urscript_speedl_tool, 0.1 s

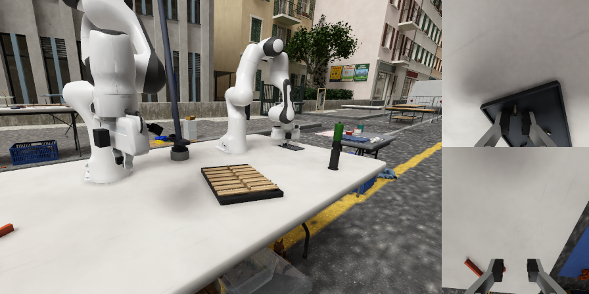R -232 164 487, 0 100 0, 74 0 -67, 30. L 443 338 1425, 0 100 0, 98 0 21, 14. Camera 355, 0 25 97, 100 -2 0

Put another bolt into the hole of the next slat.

speedl(in_tool([0.000, 0.000, 0.000, 0.00, 0.00, 0.00]), a=5) # right
rq_move(160) # right
speedl(in_tool([-0.004, -0.011, 0.013, 0.00, 0.00, 0.00]), a=5) # left
rq_move(209) # left
